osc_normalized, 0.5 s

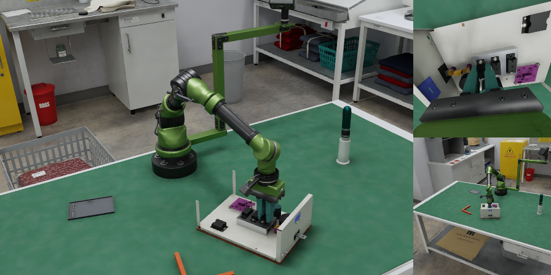R 496 72 66, 0 1 -100, -89 -45 0, 17. Camera 1417 -569 905, -79 40 -46, 47 88 -4

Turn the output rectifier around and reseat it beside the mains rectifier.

[0.002, 0.011, -0.003, 0.000, 0.000, 0.000, 0.71]
